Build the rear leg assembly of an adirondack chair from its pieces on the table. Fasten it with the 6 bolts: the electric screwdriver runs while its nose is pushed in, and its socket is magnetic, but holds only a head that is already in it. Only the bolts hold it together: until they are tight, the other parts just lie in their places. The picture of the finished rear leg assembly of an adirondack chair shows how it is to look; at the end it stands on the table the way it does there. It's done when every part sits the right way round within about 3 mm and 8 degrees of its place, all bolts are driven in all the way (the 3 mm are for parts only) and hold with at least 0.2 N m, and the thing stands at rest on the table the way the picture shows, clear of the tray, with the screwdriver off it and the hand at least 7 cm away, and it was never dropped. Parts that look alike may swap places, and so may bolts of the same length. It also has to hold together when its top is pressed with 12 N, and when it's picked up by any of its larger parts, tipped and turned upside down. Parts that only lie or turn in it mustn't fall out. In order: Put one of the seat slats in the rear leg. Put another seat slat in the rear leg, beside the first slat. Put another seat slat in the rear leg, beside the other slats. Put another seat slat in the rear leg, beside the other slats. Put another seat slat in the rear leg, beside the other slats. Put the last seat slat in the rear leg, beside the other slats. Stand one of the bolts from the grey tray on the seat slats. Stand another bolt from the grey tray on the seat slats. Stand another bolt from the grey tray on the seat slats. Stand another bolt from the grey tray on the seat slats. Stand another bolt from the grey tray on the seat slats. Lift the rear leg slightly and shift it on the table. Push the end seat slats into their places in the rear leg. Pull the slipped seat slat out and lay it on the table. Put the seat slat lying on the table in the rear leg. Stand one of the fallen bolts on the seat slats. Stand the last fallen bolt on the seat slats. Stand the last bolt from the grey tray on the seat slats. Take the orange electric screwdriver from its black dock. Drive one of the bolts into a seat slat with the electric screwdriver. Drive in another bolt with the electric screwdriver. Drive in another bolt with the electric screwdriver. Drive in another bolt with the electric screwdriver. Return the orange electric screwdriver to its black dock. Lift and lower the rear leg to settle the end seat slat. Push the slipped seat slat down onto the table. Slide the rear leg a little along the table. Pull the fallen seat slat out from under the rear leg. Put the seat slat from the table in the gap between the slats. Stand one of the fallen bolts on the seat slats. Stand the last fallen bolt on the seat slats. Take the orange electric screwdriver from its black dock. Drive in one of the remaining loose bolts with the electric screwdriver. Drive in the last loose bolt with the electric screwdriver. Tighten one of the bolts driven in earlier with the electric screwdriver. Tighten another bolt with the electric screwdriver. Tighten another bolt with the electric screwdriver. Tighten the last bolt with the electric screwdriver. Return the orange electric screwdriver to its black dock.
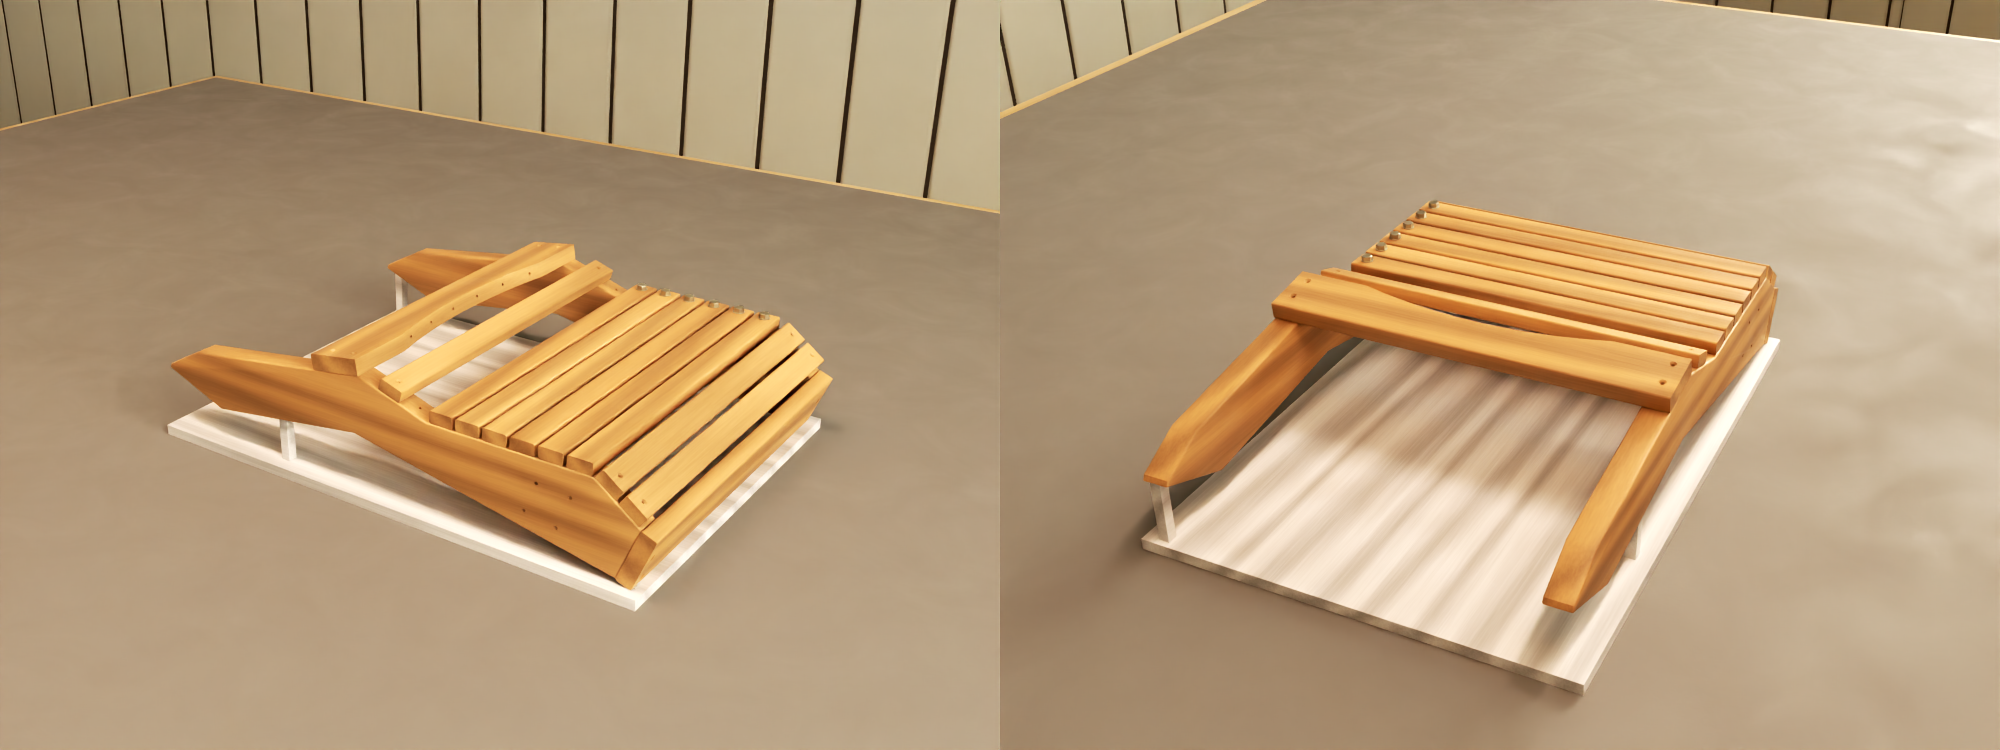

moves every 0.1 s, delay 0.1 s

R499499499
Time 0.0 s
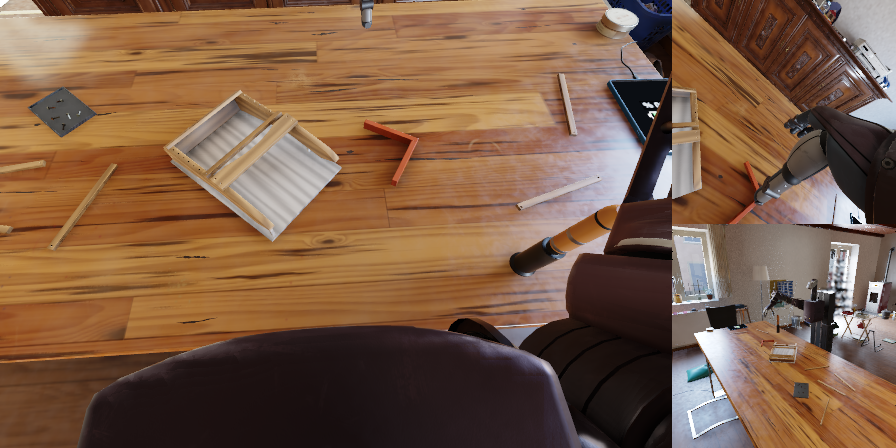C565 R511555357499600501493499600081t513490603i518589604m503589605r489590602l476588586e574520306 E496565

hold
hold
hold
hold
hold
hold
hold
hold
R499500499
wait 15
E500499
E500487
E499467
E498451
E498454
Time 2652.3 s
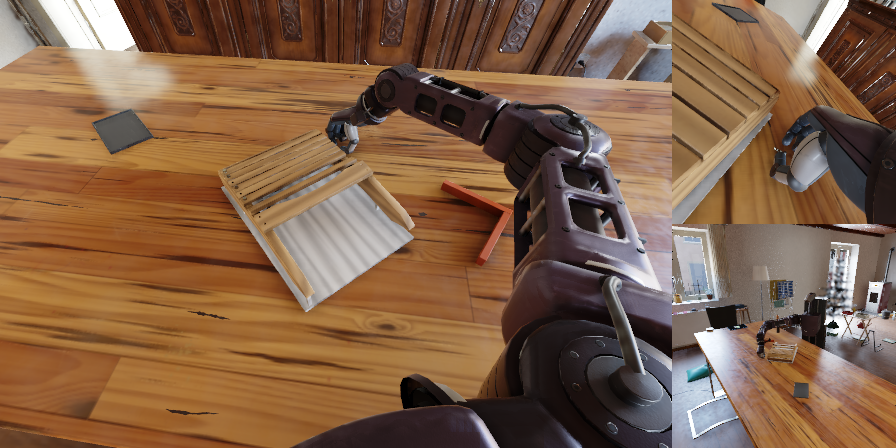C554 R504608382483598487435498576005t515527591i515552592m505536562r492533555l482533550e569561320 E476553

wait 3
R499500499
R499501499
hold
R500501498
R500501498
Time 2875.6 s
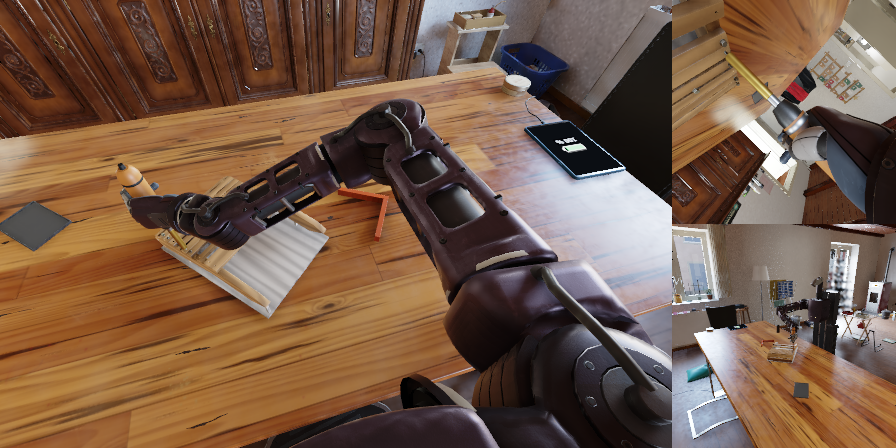C554 R422597340453511588414519452000t515559594i517562605m504535602r490550601l477556591e521561326 E476553

hold
R499503499
R499504499
hold
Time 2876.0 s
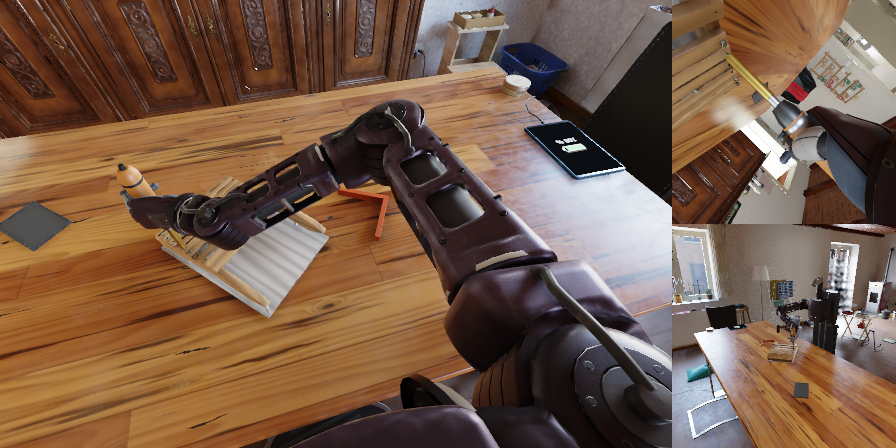C554 R422597340453511588414519452000t515559594i517562605m504535602r490550601l477556591e520561326 E476553

Rl501499500
Ri499487497m501497498
hold
R499504499501501500500
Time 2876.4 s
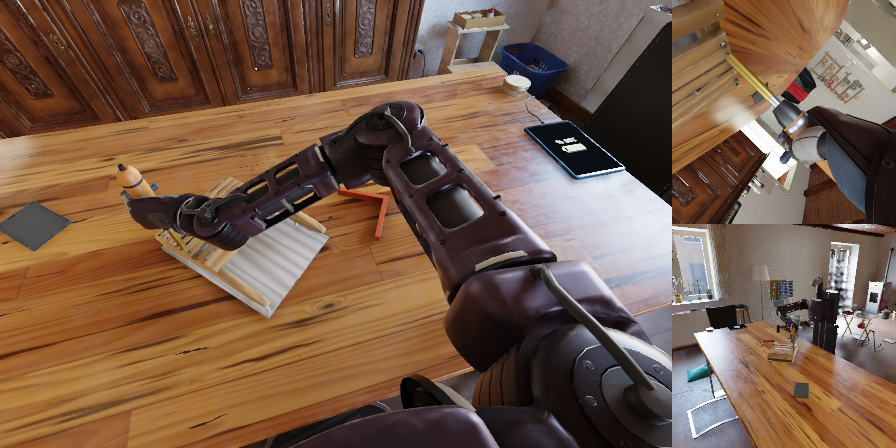C554 R422597340453511588414519452000t515559594i517562605m503535602r490550601l477555591e520561326 E476553

Rt503515488
Rm501498499
Rl499500500
hold
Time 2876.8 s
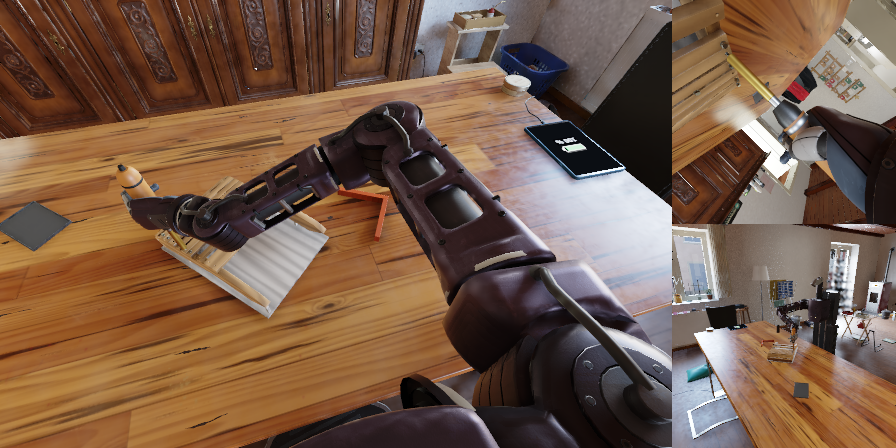C554 R422597340454511588414519453000t515559594i517562605m504534601r490550601l477555591e520561326 E476553

R499504499
Rl500499500
Rm501499500
hold
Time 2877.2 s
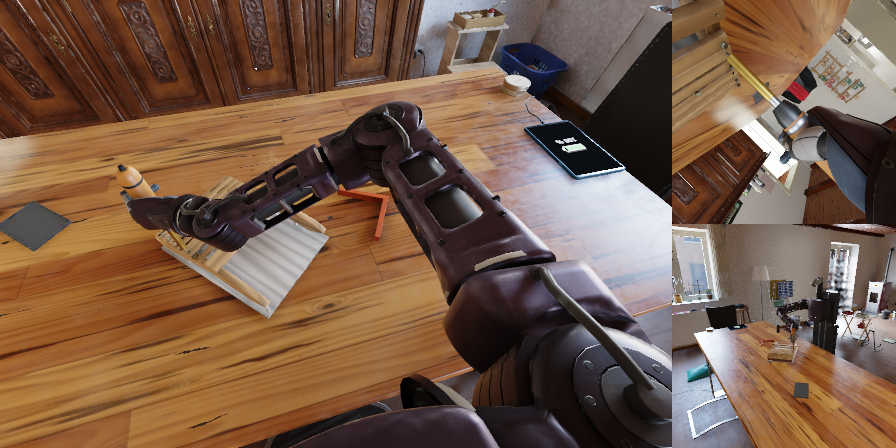C554 R422597340454511588414519453000t515559594i517562605m504534601r490550601l476555591e520561326 E476553

Rl501499500
R500504499m500497498
hold
hold
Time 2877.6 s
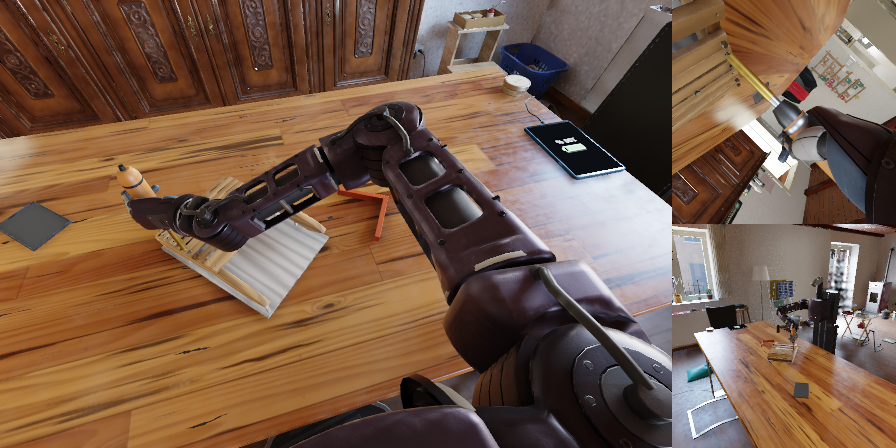C554 R422597340454511588414519453000t517558594i517561605m505535602r490550601l477554591e520561326 E476553

R499504499501501500500m499498499
Rl501500500
hold
Rm500497499
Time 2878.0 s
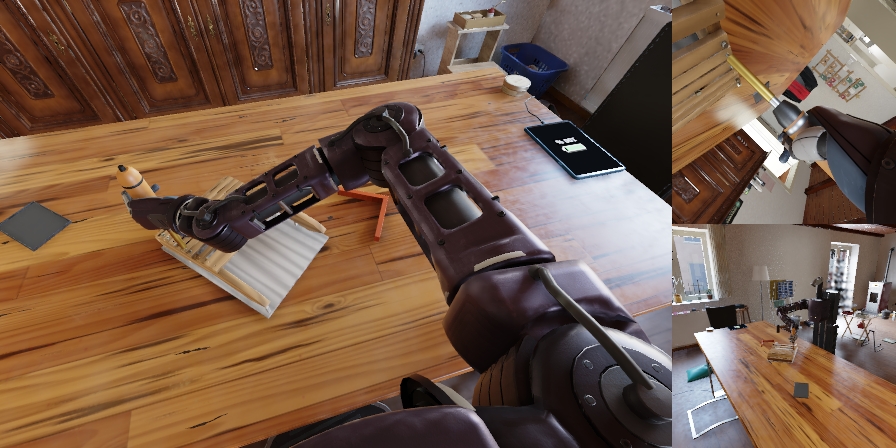C554 R422597340455511588414519453000t515559594i517562605m504535602r490550601l477554591e520561326 E476553

hold
Rm500498499
hold
hold
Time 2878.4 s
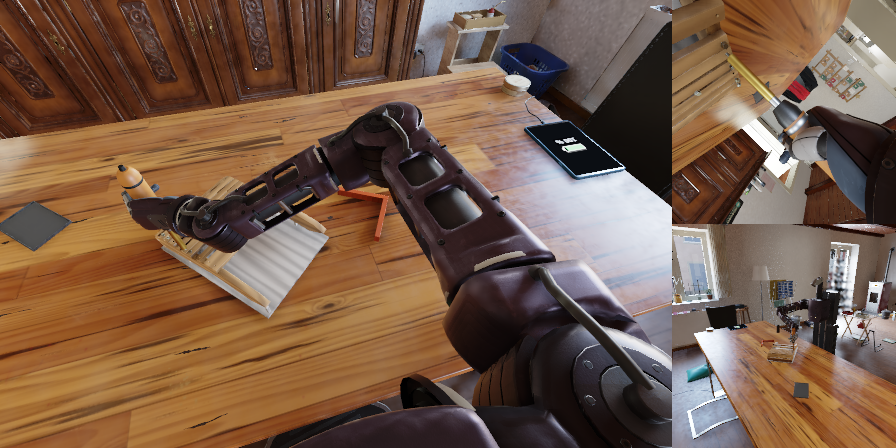C554 R422597340454511588414519453000t515559594i517562605m504535602r490550601l477554591e520561326 E476553

Rl499500500
hold
hold
R500504499501501500500
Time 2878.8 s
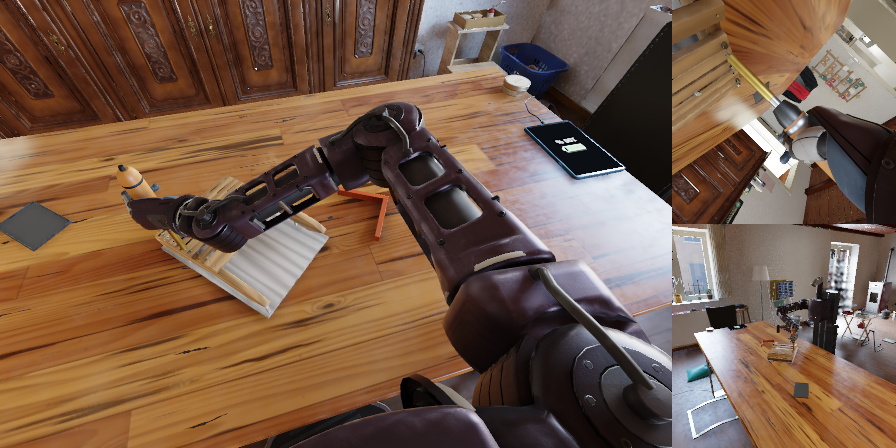C554 R422597340454511588414519453000t515559594i517562605m503535602r490550601l476554591e520561326 E476553

hold
Rl501499500
R499504499
hold
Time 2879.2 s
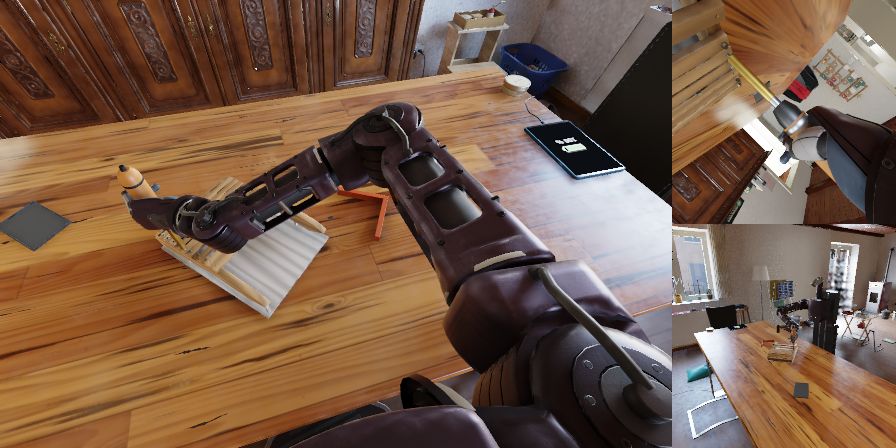C554 R422597340455511589413519454000t515559594i516562605m503535602r490550601l476554591e520561326 E476553

hold
hold
hold
hold
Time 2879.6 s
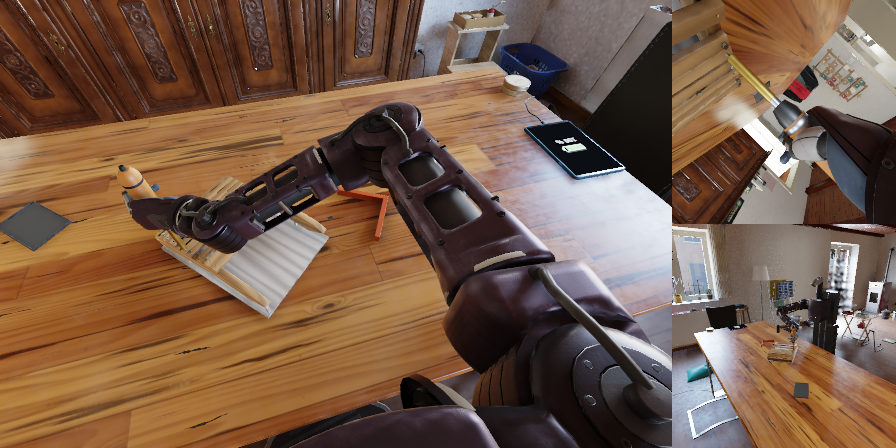C554 R422598340455511589413519454000t515559594i516562605m503535602r490550601l477554591e520561326 E476553

Rm501499500
hold
hold
R499504499501501500500m500497498
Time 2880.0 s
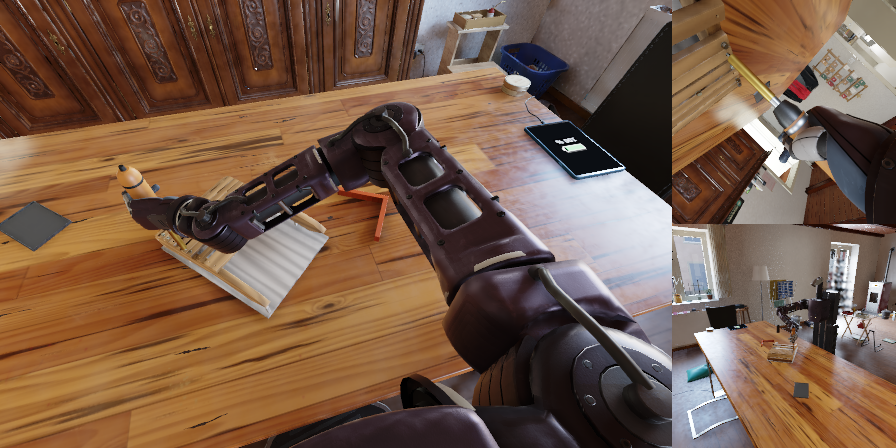C554 R422597340455511589413519454000t515559594i517562605m504536602r490550601l477554591e520561326 E476553

Ri501488498
hold
hold
Rm500498499
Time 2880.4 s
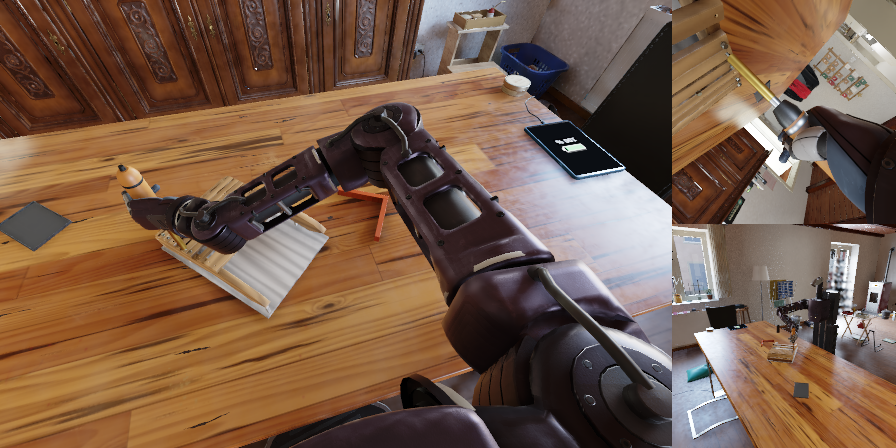C554 R422597340456511589413519455000t516559594i518562605m504535602r490550601l477554591e519562326 E476553

Ri499488497
hold
hold
R500504499
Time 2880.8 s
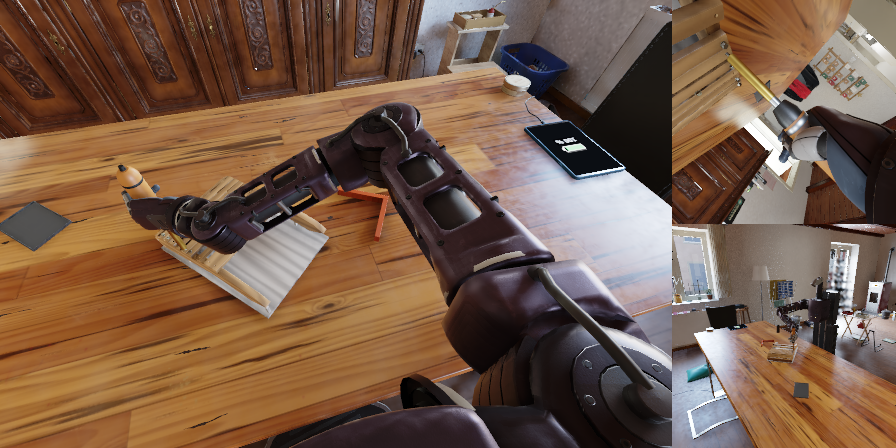C554 R422597340456511589413519455000t516559594i518561605m505536602r490550601l477554591e519562326 E476553

Rm499497499
hold
hold
Rm501499500
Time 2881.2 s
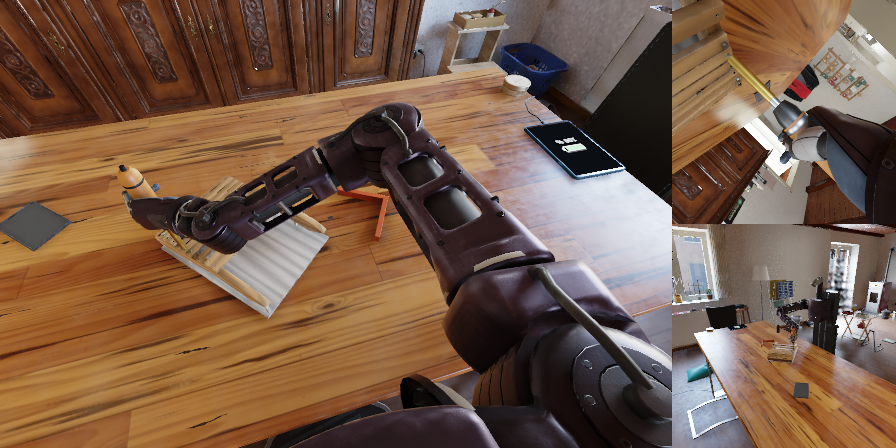C554 R422597340456511589413519455000t515559594i517561605m503535602r490550601l477554591e519562326 E476553

R499504499500501500500
Rm501498499
Rm500496498
Rm500496497
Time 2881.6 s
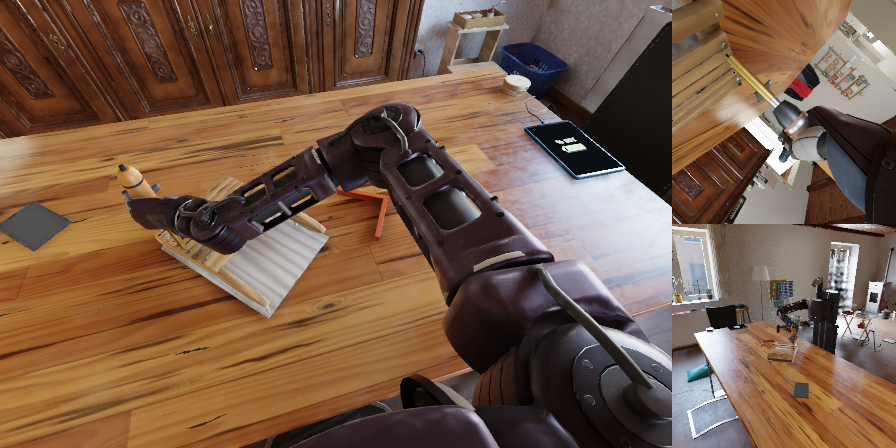C554 R422598340457511589412518455000t516559594i517561605m505536603r490550601l477554591e519562326 E476553

hold
R500503498501500500500
R500504498m500499500
Rm500500501
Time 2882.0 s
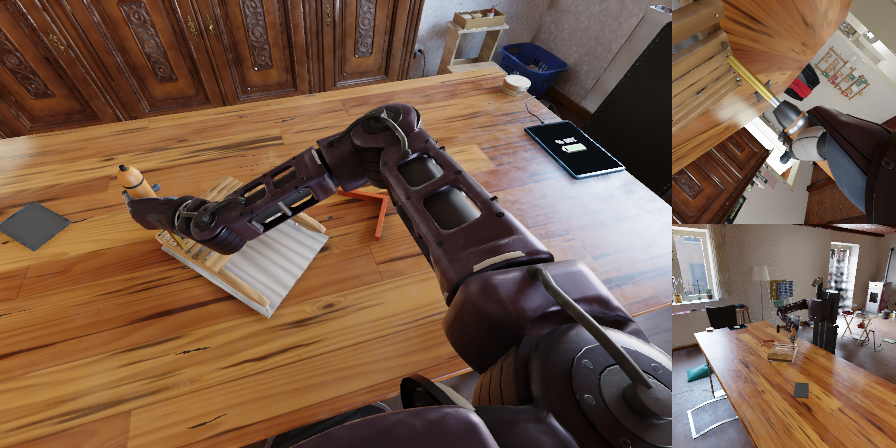C554 R422598340457511589412518455000t515559594i517562605m504534601r490550601l477554591e519562326 E476553

hold
Rm501498499
hold
Rm501497498
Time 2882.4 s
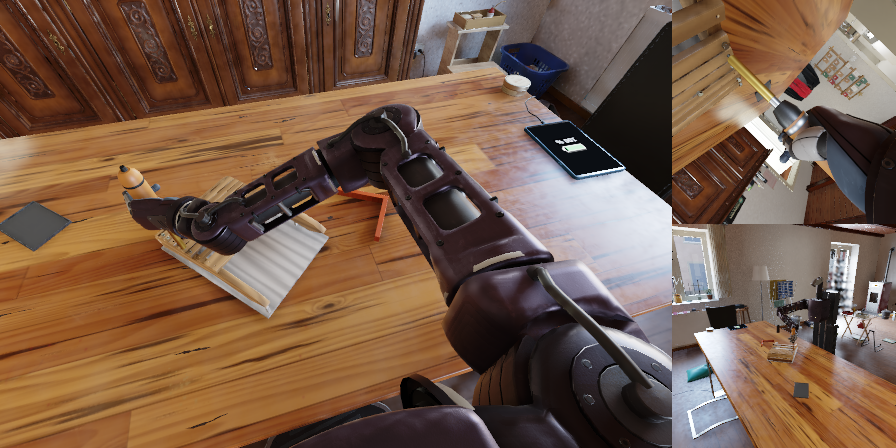C554 R422598340457511590412518455000t515559594i517562605m504536603r490550601l477554591e519562326 E476553

Rm500497498
hold
hold
hold
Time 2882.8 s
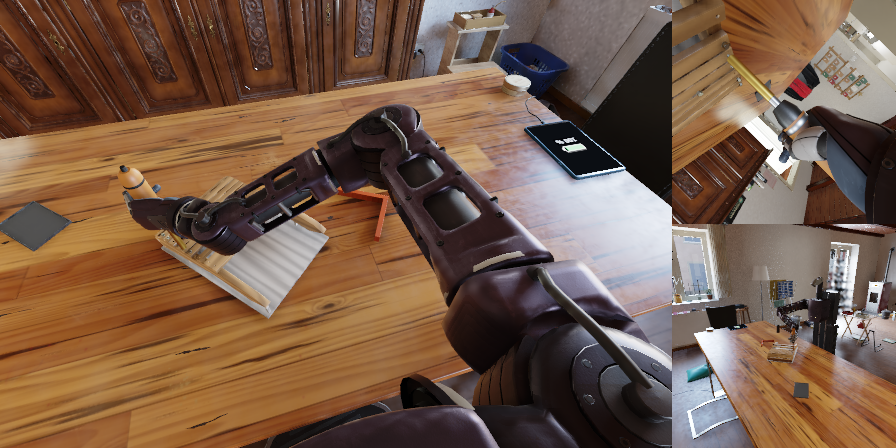C554 R422598340457511590412518455000t516559594i517561605m504535602r490550601l477554591e519562326 E476553

R499504499
hold
R500504498500501500500
R500504498
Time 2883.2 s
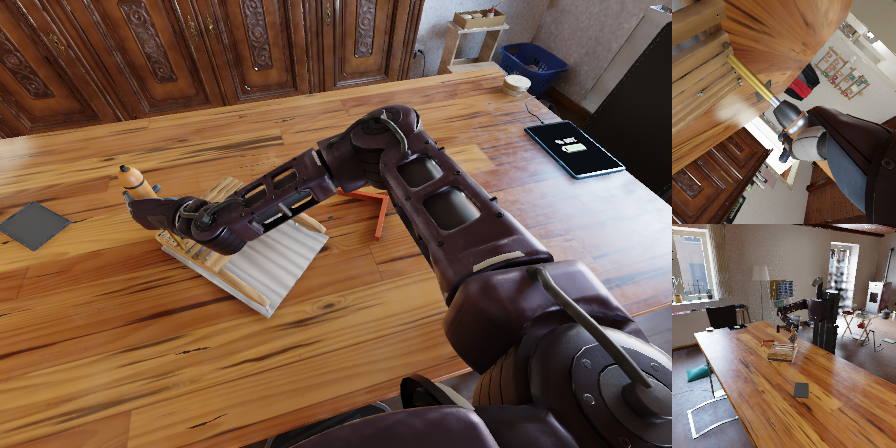C554 R422598340457511590412518456000t516559594i517562605m504535602r490550601l477554591e519562326 E476553

Rl501500500
R499503498501500499500e524637448
hold
Ri500490498
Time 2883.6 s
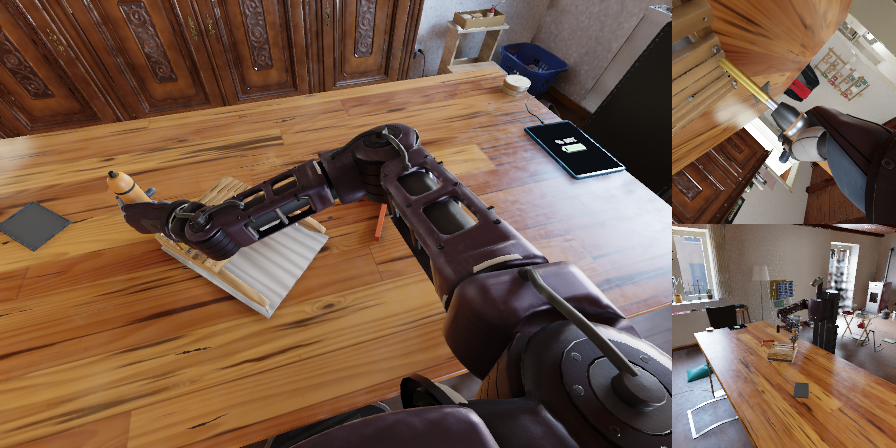C554 R419598337456511589413519454000t515556595i517560605m504534601r490550601l477555591e519568325 E476553

Rt503517488i500489497m499503502l501500500
R508505506i500487497
Rt503518488i499484495m500498501r500496499l500501500
Rm500496499l499501500
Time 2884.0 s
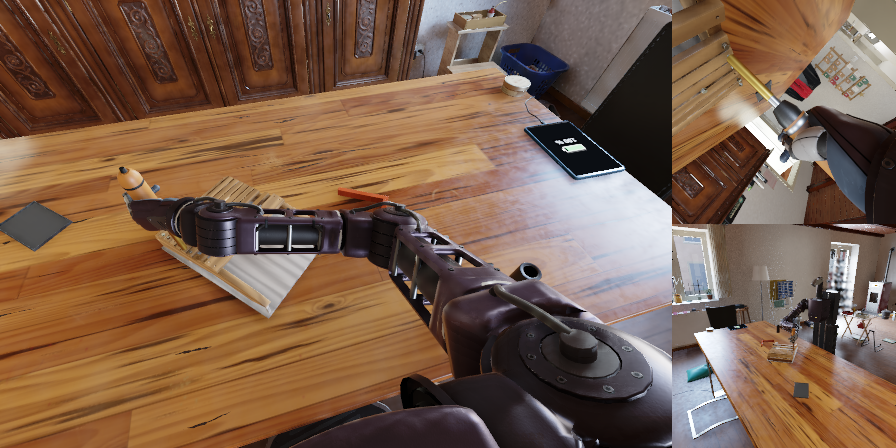C554 R422598340457510590412519456000t515558595i518561605m503537603r490550601l478555591e525596314 E476553

Rm501495499
Rt504520485i500486497m501495498r500498500
Rt505522484
Ri500487497m499494497r500500501
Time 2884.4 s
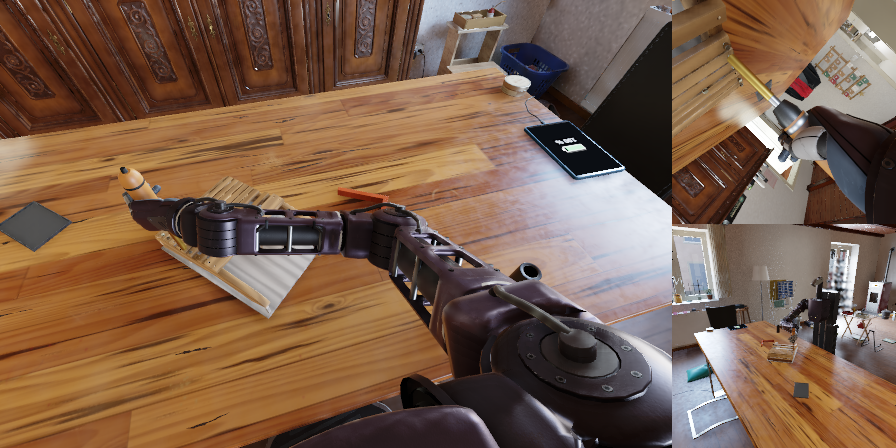C554 R422598340457510590412519456000t517556597i517560605m505537604r490546600l477556591e525596313 E476553

Rm499494496r500503501
Rt502522483r500505501
Rm499494497r500504501l501500500
Rt504523482m500497499r500499499
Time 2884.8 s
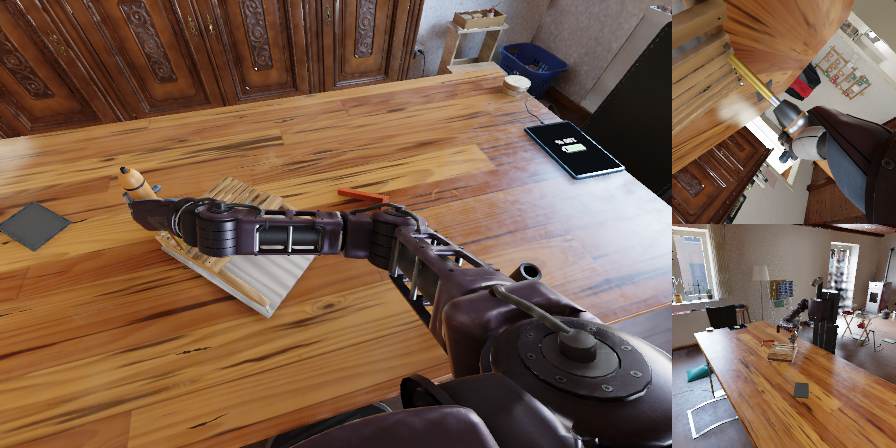C554 R422598340457510590412519456000t515556597i517560605m503535603r490549601l477556591e525596313 E476553

Rt504522483m500498500r500495498
Rm500496498
Rm501497499l499501500
Rm501496498r500500501
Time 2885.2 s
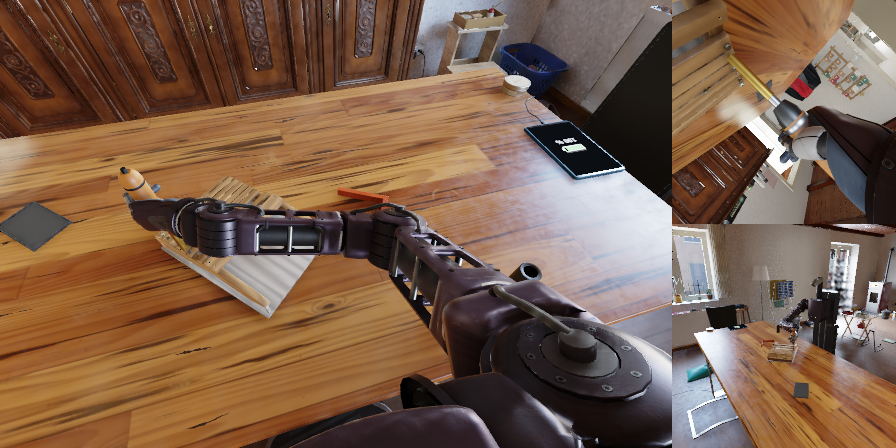C554 R422598340457510590412519456000t515557597i517560605m503536604r490546600l477556591e525596313 E476553

Rr500501501
Rr500503501
Rt504522482r500504501
Rr500503501
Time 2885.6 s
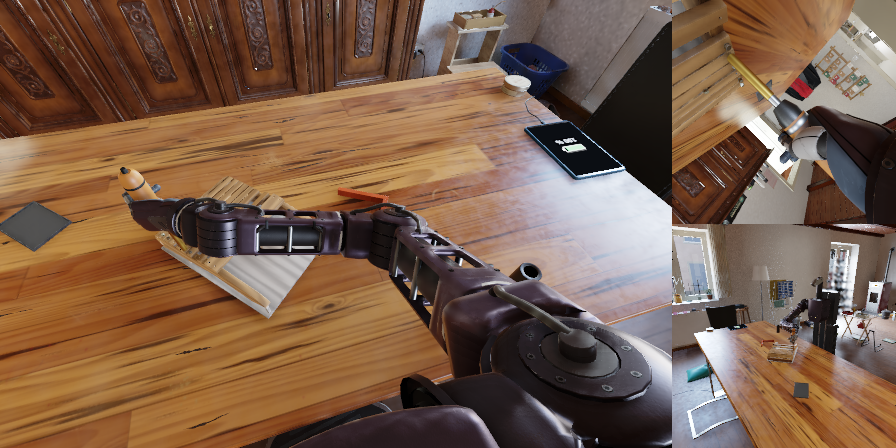C554 R422598340457510590412519456000t515557597i517560605m503536604r490547601l476557591e525596313 E476553

Rr500498499
Rt504522483r501496499
hold
Rr500499500
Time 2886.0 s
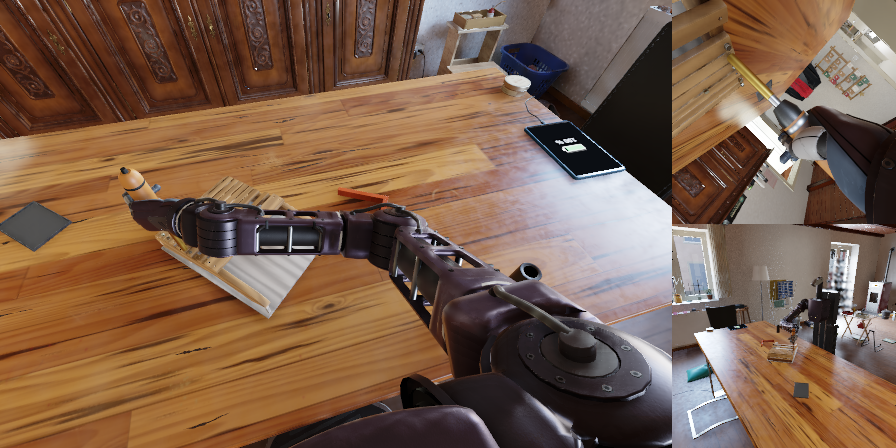C554 R422598340457510590412519456000t515557596i517561605m503536604r490547601l476557591e525596313 E476553

Rt504523482m501496498r500502501l501500500
hold
Rr500502501
Rm501495498r500501500
Rt505523481
Rm501495497
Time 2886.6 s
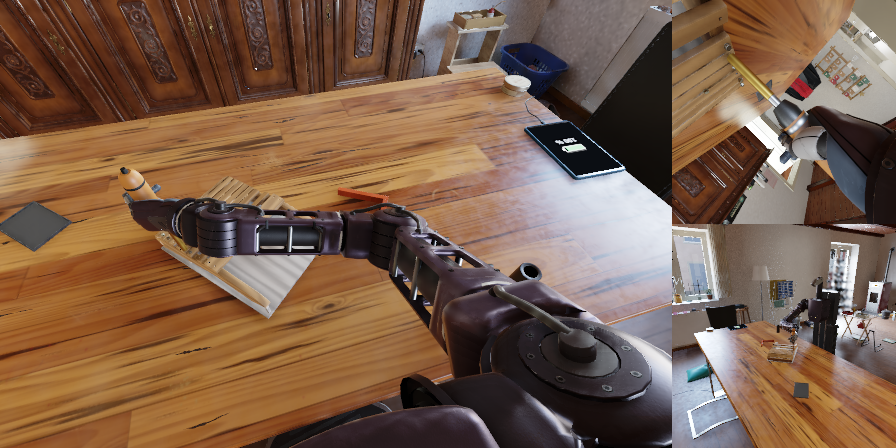C554 R422598340457510590412519456000t515557597i517561604m503536604r490548602l477557591e525596313 E476553

Rm499493496r500498499
hold
Rm500494497
hold
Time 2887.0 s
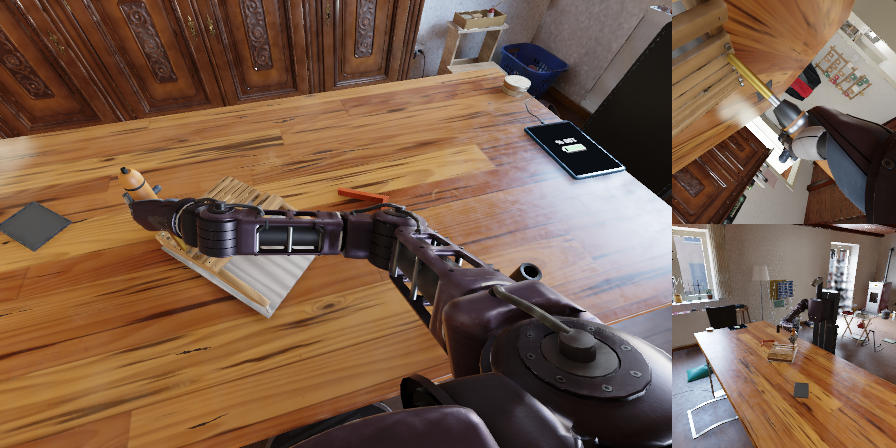C554 R422598340457510590412519456000t516557596i517561605m504536603r490547601l477557591e525596313 E476553

hold
Rt504523481
hold
hold
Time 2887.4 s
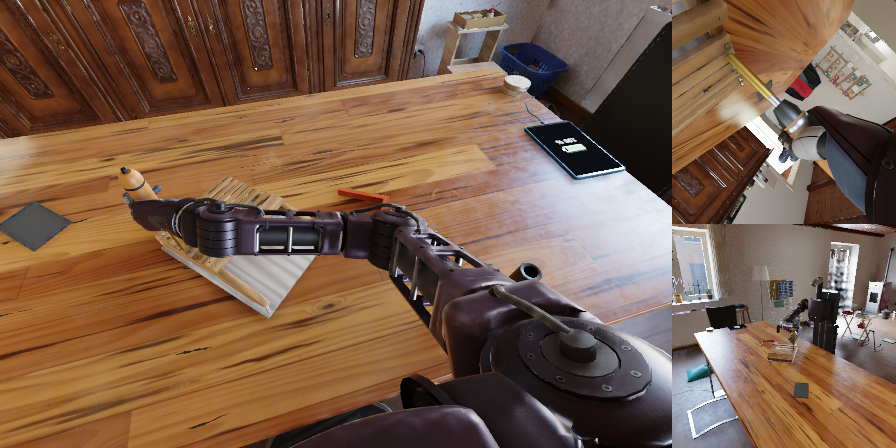C554 R422598340457510590412519456000t516557596i517561605m504536603r490547601l477557591e525596313 E476553

hold
hold
hold
hold
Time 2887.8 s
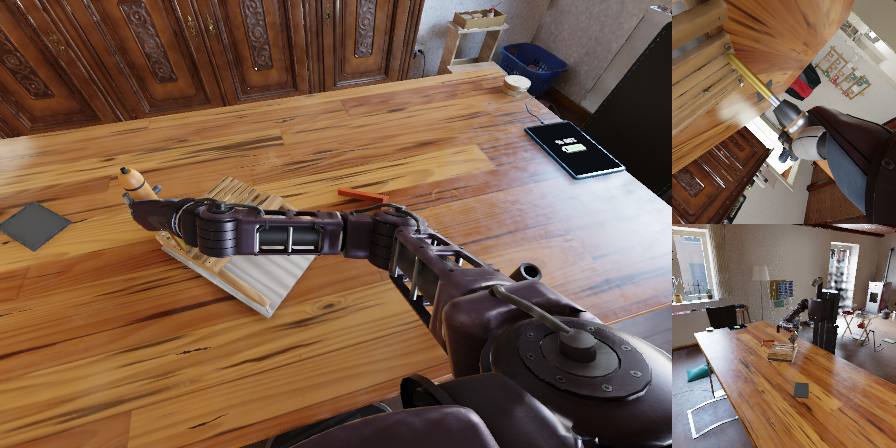C554 R422598340457510590412519456000t516557596i517561605m504536603r490547601l477557591e525596313 E476553

hold
Rt504524480m500494496
hold
Rm500494497
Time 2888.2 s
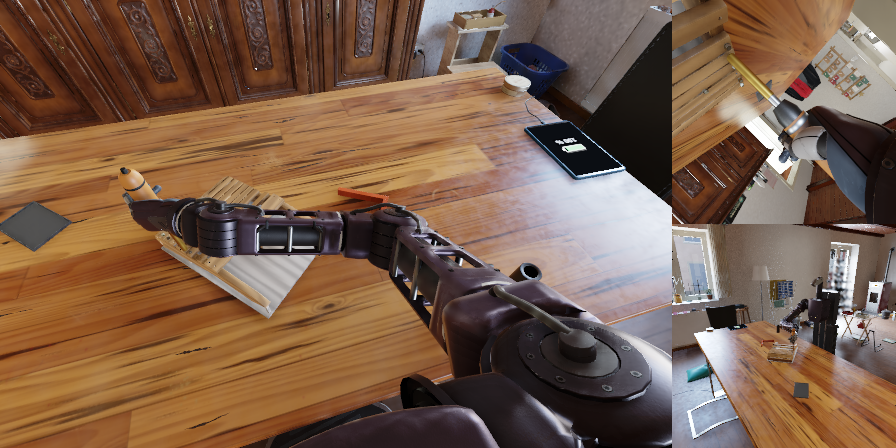C554 R422598340457510590412519456000t516557596i517561605m504535603r490547601l477557591e525596313 E476553

Rm500496499
hold
Rm500494497
Rm500492496
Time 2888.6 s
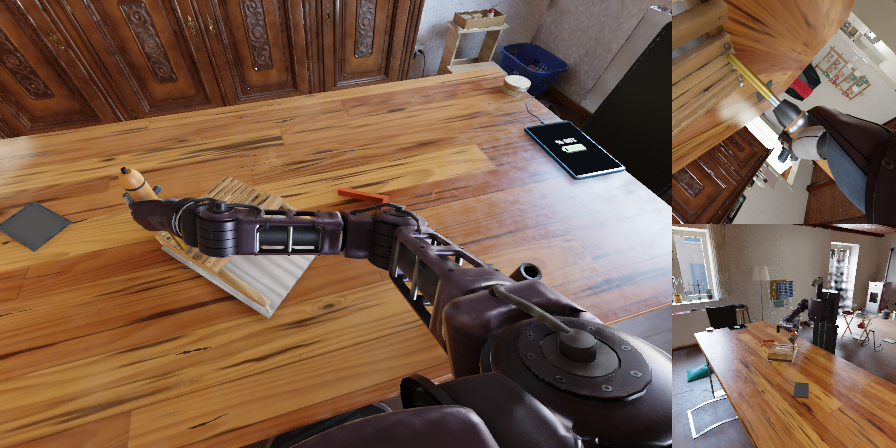C554 R422598340457510590412519456000t517557596i517561605m505536604r490547601l477557591e525596313 E476553

Rt503525479
R499499499500500500500m500493496
Rm501495497
hold
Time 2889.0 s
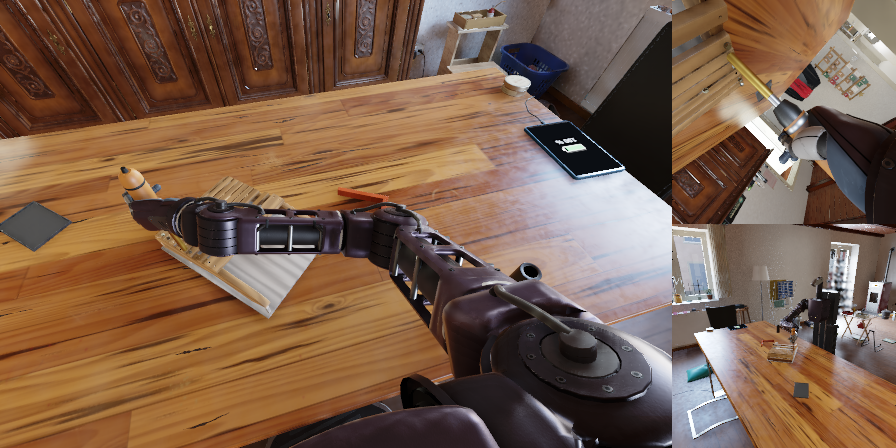C554 R422598340457510590412519456000t515557596i517561605m504535603r490547601l477557591e525596313 E476553

Rt505525479
hold
Rm501496498
Rt505525478
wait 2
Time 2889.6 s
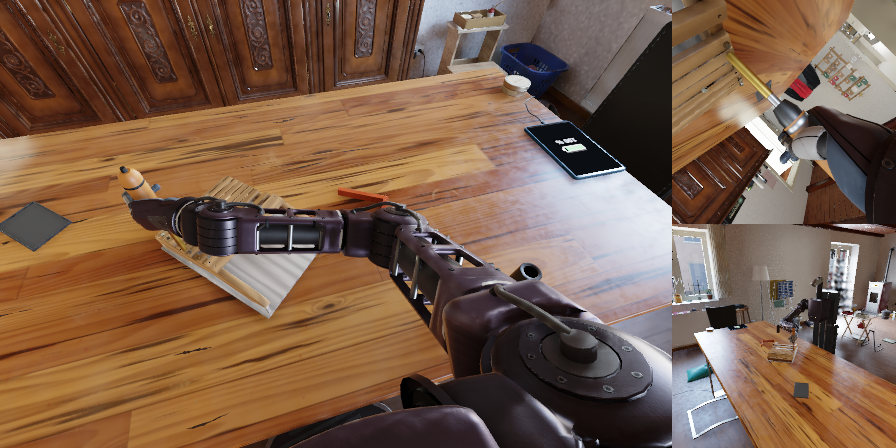C554 R422598340457510590413519456000t515557596i517561605m503536603r490547601l477557591e525596314 E476553

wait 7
Rl500500501
hold
hold
Rl500499500
hold
hold
Rm501495498l500499500
hold
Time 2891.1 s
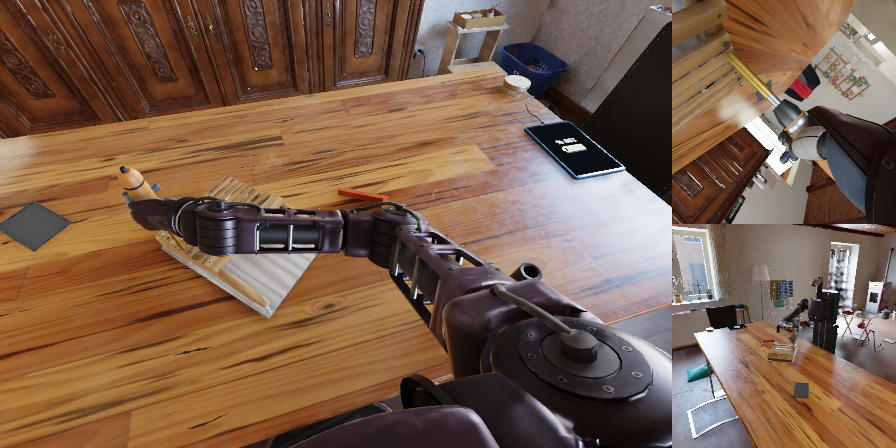C554 R422598340457510590413519455000t515558596i517561605m503536603r490547601l476557592e525596314 E476553

Rm501494497
Rm500492495l501499500
Rt504525478
Rm500493496l501499500
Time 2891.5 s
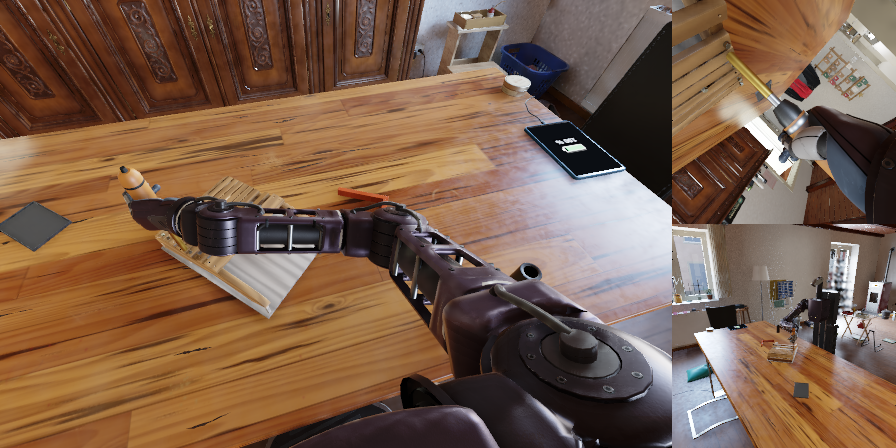C554 R422598340457510590413519456000t516558596i517561605m504536603r490547601l476557592e525596314 E476553

Rm500494497
hold
hold
hold
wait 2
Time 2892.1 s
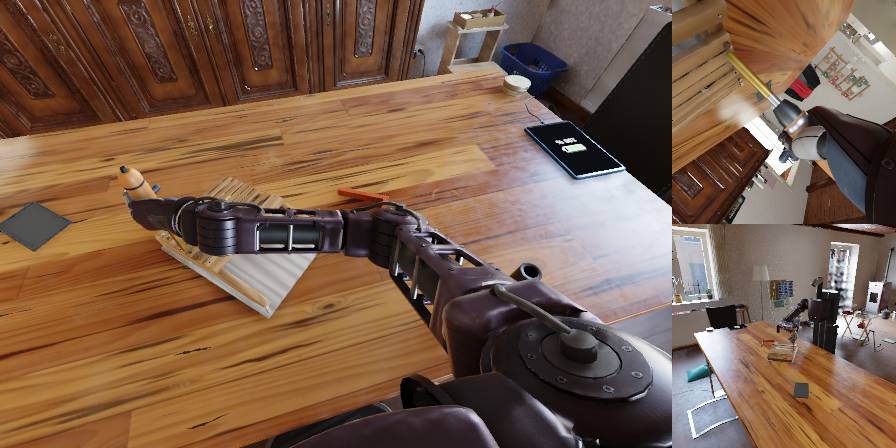C554 R422598340457510590413519456000t515558596i517561605m504535603r490547601l477556592e525596314 E476553

hold
Rt505525477
hold
hold
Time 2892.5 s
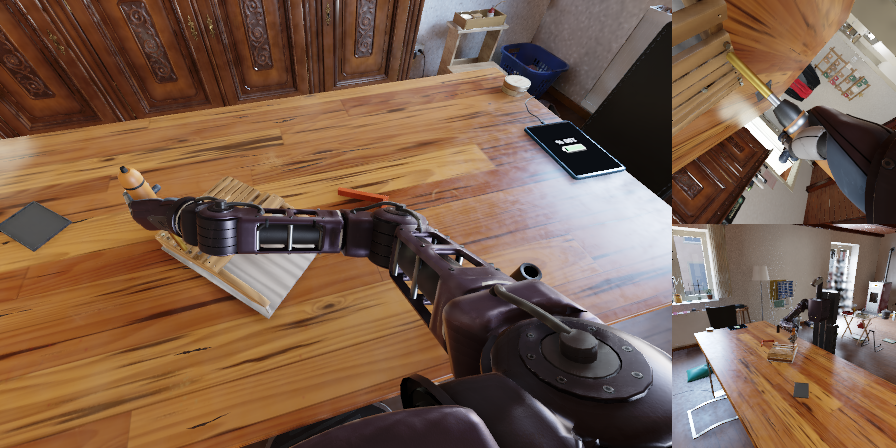C554 R422598340457510590413519456000t516558596i517561605m504535603r490547601l477556592e525596314 E476553

hold
Ri500485497
hold
hold
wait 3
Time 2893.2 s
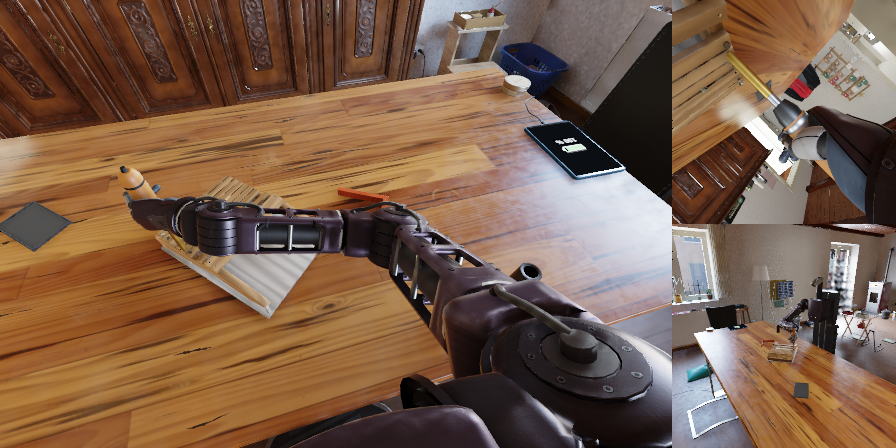C554 R422598340457510590413519456000t516558595i518562605m504535603r490547601l477556592e525596314 E476553

Rt504525478
hold
hold
hold
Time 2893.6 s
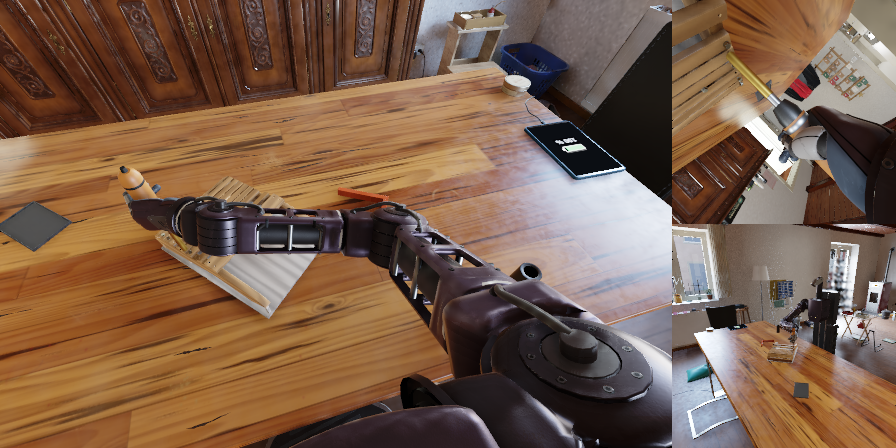C554 R422598340457510590413519456000t516558596i518561605m504535603r490547601l477556592e525596313 E476553

hold
Rt505526477
hold
hold
Rl501499500
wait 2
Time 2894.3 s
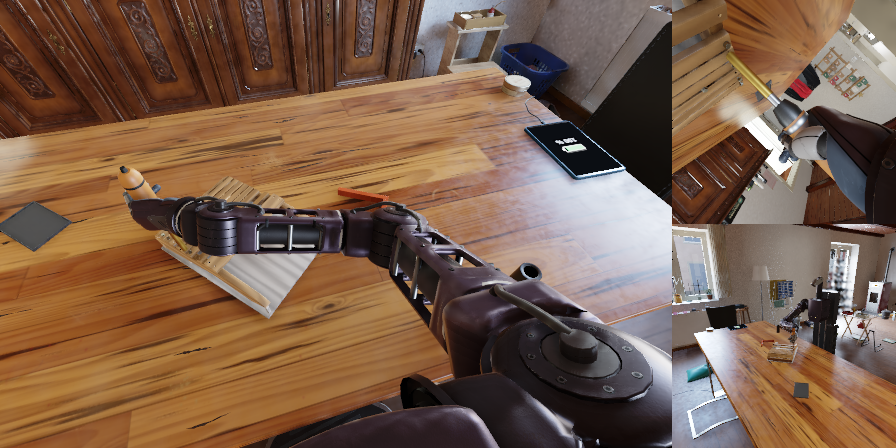C554 R422598340457510590413519456000t516558596i518561605m504535603r490547601l477556592e525596314 E476553

hold
Rt505526476
hold
hold
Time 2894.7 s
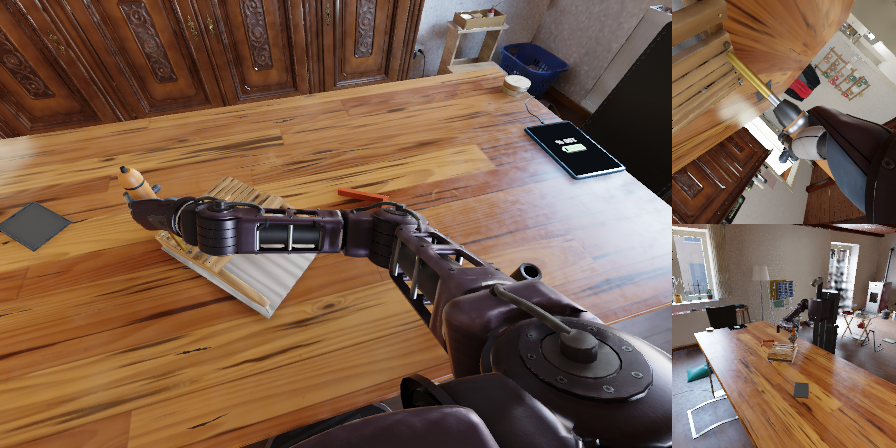C554 R422598340457510590413519456000t516558596i518562605m504535603r490547601l477556592e525596314 E476553

hold
hold
hold
hold
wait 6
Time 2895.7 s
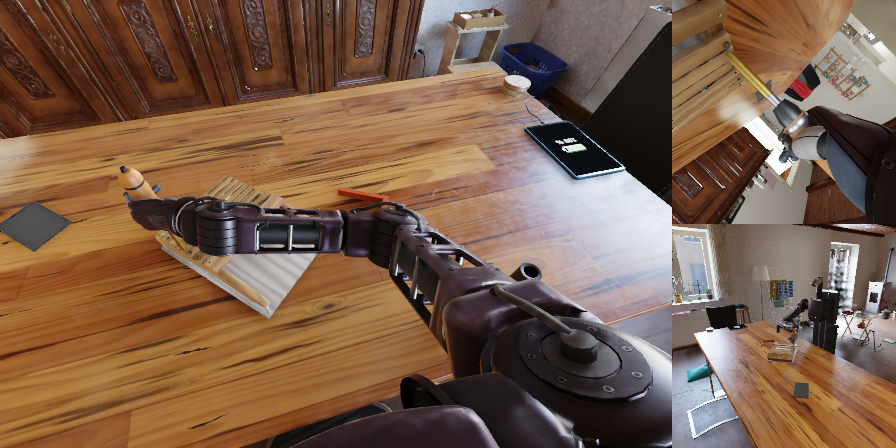C554 R422598340457510590413519456000t516558596i518562605m504535603r490547601l477556592e525596314 E476553

hold
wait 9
R500500499
R500499499
hold
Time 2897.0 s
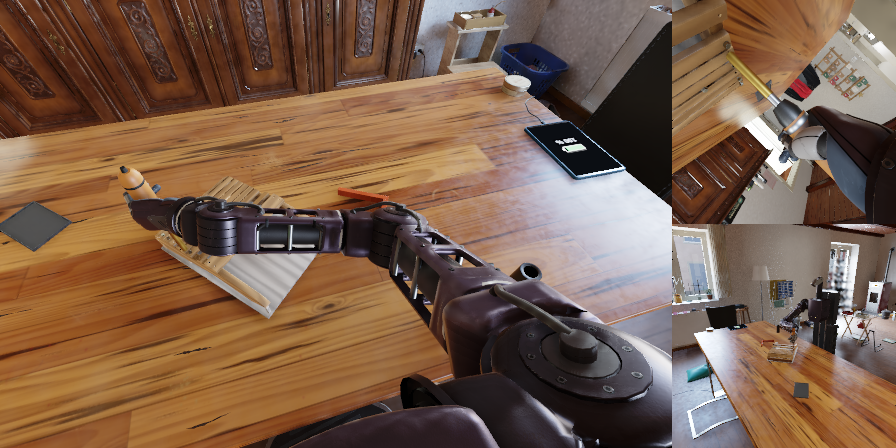C554 R423598340457510590413519455000t516558595i518562605m504535603r490547601l477556592e525596314 E476553

R499498498l499500500
R499497498
hold
R499496498l501499500
